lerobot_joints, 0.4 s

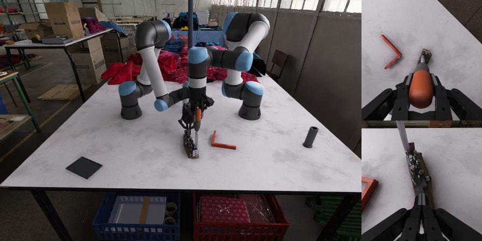R joints 55 26 134 188 125 -133, 348 -10 51, 69 0 -73, -1 -100 0, 0. L joints 30 12 92 103 91 67, 484 27 238, -1 2 -100, 60 -80 -2, 36. Camera 1267 -17 686, -85 -3 -52, -3 100 -1
{"right_j1.pos": 55.3, "right_j2.pos": 25.7, "right_j3.pos": 134.1, "right_j4.pos": 187.9, "right_j5.pos": 124.6, "right_j6.pos": -133.2, "right_grip.pos": 0, "left_j1.pos": 29.8, "left_j2.pos": 12.1, "left_j3.pos": 92.4, "left_j4.pos": 103.2, "left_j5.pos": 91.1, "left_j6.pos": 66.8, "left_grip.pos": 42}

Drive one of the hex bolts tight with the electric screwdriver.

{"right_j1.pos": 55.1, "right_j2.pos": 26.4, "right_j3.pos": 134.1, "right_j4.pos": 188.2, "right_j5.pos": 124.1, "right_j6.pos": -133.3, "right_grip.pos": 0, "left_j1.pos": 29.8, "left_j2.pos": 12.1, "left_j3.pos": 92.7, "left_j4.pos": 103.5, "left_j5.pos": 91.0, "left_j6.pos": 68.2, "left_grip.pos": 30}
